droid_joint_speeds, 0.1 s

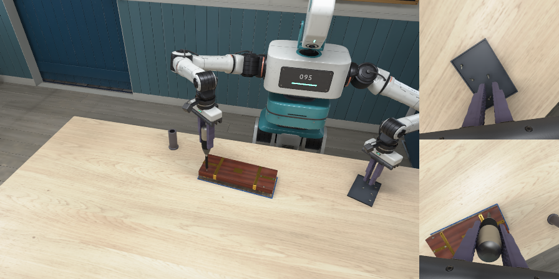R joints 109 61 -95 98 -78 101 77, 452 -341 207, -1 1 -100, -65 -76 0, 37. L joints 45 71 -50 127 -103 96 3, 344 309 45, 0 1 -100, -74 -67 0, 14. Torso joints 289. Base. Camera 1331 -130 938, -76 -17 -62, -22 97 0

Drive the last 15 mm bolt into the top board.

[-0.07, 0.01, -0.02, 0.03, -0.04, -0.08, 0.01, 1.00, 0.00, 0.00, 0.00, 0.00, 0.00, 0.00, 0.00, 0.89, 0.000, 0.000, 0.000, 0.00]
